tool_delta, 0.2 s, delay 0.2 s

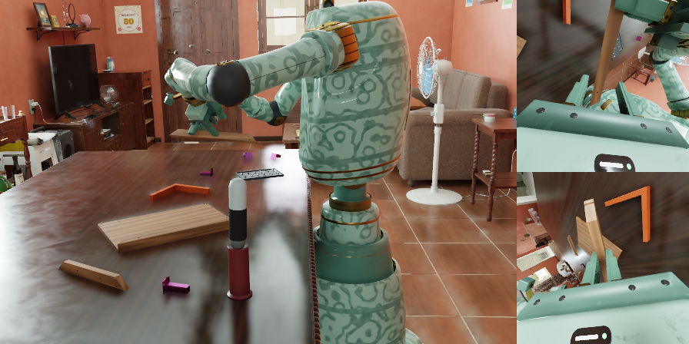R -204 292 1592, -34 71 -62, 35 71 62, 12. L -122 250 1493, 35 71 62, 34 -71 62, 50. Base. Camera 483, -1 26 97, 100 3 0

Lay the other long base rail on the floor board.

R500500500500500500488 L500499520500501499491
